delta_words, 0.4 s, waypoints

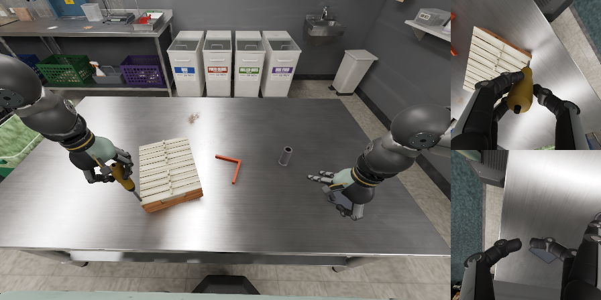R 331 509 232, 0 100 0, -29 0 96, 12, tips 0 -16 129, 23 101 131, 0 14 131, -23 103 129. L -317 435 290, 5 99 9, -73 9 -67, 30, tips 0 19 144, 23 -12 144, 0 -29 146, -23 -14 145. Base. Camera 702, 0 75 66, 100 0 0

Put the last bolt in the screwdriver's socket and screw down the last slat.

R right 0 open 1t500500500i500502498m500500500r500500501 L right 1 down 4 tipaway 0 close 15t500473487i500504499m500533487r500506498 B500500500
